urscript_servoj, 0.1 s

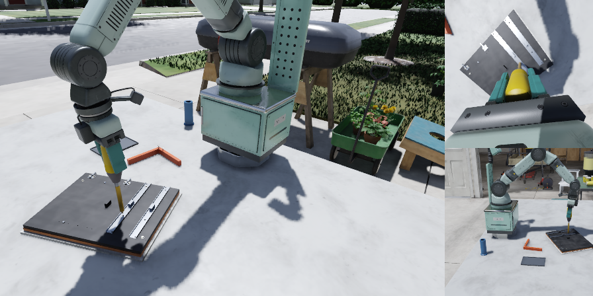R joints 1 44 1 94 0 50 6, 495 -30 184, -14 1 -99, 10 99 0, 39. Camera 778 489 527, -70 -53 -48, -61 79 3
servoj([0.0224, 0.7606, 0.0255, 1.6413, -0.0087, 0.8731, 0.1082])
rq_move(149)

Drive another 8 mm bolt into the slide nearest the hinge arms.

servoj([0.0227, 0.7643, 0.0257, 1.6417, -0.0084, 0.8690, 0.1077])
rq_move(175)
